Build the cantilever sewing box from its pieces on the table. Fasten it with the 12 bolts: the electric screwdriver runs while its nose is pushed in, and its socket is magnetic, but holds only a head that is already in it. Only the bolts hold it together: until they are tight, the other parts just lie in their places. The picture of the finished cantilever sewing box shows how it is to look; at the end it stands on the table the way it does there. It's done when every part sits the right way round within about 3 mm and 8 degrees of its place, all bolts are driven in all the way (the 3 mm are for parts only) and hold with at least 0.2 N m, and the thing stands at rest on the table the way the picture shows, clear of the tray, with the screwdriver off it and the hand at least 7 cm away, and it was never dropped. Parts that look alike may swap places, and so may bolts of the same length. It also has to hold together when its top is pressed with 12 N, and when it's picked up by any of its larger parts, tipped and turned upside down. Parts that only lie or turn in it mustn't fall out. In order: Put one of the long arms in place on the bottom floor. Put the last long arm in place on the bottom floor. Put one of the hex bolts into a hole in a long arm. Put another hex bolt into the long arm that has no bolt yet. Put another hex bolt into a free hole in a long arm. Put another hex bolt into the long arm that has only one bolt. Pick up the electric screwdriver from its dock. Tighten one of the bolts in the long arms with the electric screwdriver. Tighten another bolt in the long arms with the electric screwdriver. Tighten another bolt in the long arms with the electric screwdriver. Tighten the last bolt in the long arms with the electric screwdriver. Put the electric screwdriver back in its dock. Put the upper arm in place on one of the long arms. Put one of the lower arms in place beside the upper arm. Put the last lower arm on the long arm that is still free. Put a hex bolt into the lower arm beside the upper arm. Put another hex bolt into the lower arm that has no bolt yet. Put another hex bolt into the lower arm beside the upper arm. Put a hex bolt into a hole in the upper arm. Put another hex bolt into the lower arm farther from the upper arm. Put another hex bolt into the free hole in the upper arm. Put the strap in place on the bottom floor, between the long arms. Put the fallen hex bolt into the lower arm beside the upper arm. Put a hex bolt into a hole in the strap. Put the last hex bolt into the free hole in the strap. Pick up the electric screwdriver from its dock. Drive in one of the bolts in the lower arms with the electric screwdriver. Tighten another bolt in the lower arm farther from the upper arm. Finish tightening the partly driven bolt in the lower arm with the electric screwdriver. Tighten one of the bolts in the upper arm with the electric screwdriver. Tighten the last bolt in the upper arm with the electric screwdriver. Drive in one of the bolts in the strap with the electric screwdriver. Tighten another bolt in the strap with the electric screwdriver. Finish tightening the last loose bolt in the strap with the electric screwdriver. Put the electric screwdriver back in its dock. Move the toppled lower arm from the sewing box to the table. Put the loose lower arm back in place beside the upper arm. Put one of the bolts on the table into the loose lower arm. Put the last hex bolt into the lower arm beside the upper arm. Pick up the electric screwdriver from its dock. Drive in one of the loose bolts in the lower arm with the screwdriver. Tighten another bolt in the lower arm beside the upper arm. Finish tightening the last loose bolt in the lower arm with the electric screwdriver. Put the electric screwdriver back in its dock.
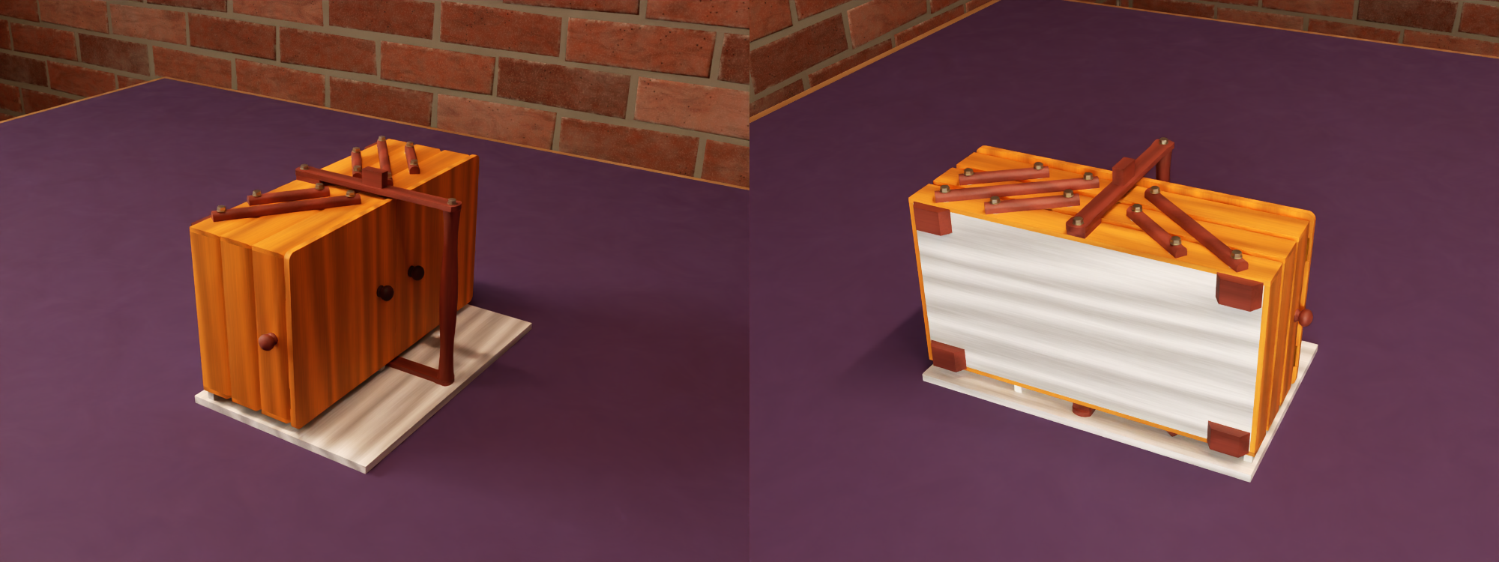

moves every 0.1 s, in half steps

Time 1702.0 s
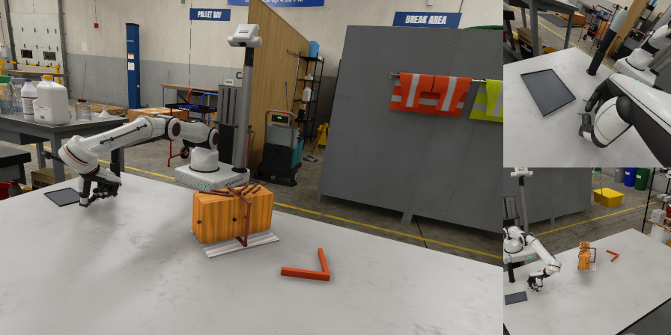C517 R363621492477597508511495599000t524553655i526581657m509562606r486557593l469555584e414555550

hold
hold
R501498502500500500500
hold
